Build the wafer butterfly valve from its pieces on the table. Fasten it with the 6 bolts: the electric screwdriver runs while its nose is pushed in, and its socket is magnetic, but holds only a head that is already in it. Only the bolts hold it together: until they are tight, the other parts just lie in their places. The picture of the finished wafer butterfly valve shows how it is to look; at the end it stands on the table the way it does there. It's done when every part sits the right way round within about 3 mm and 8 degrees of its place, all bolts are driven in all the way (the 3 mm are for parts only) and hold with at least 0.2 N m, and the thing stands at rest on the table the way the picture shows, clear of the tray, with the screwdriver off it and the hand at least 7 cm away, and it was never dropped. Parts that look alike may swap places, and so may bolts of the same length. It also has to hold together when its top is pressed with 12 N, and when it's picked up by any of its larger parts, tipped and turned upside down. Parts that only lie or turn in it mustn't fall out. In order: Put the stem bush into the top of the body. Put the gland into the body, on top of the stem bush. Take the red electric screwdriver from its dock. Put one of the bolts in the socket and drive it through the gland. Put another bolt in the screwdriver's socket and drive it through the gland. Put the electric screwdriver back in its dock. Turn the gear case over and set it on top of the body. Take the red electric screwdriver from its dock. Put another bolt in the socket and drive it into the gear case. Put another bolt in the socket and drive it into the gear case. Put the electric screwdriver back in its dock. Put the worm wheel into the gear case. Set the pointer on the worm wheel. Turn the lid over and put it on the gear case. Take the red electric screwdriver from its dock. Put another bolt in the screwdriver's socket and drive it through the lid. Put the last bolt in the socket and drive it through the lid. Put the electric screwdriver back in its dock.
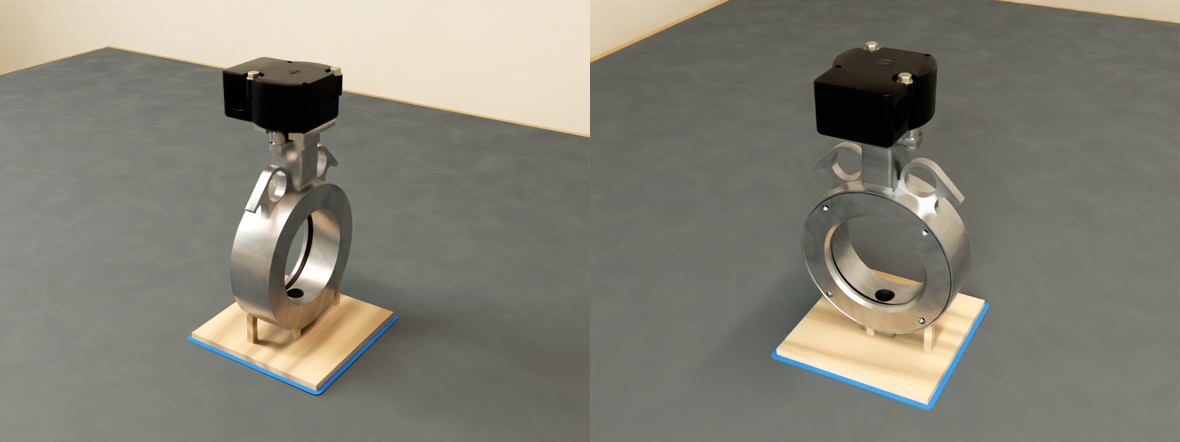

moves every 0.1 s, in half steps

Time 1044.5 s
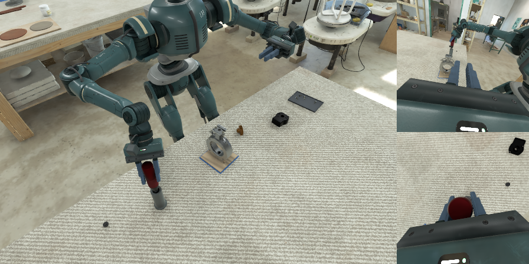C547 R455667354513586451403502478035e391617426 L558631472423510437437499578016e589652576

R500530500
R501522502
R499512503
R501506502
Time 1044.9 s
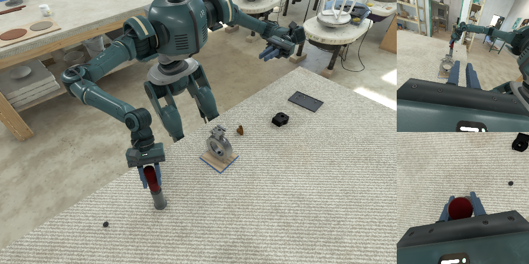C547 R456672354513586451403502478035e391618426 L558631472423510437437499578016e589652576

hold
hold
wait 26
R500504500500500500531 L504506498501500497503
L508518494507500490500
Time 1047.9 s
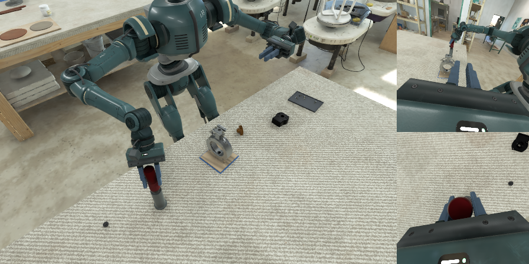C547 R456672354513586451403502478039e391619426 L558631472423511438437499578019e589652576

R500498500 L515538489515500480507
R500488500 L522560486526500469500
R499476503 L529574481532500459508
R501464506 L532578479535500456500
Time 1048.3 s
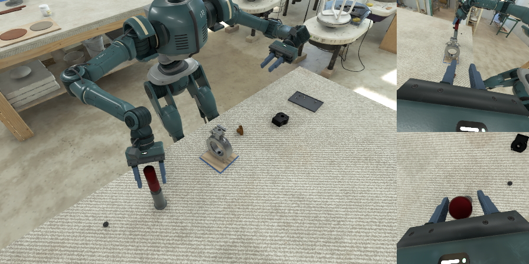C547 R455670355513586451403502478066e390618426 L562643469428538442437499578034e592647571

R500456509 L534580478536500453508
R499452507 L536582477536500453500
R500450509502502499500 L537582479536500453508
R503452512504502498500 L536580482536500453500
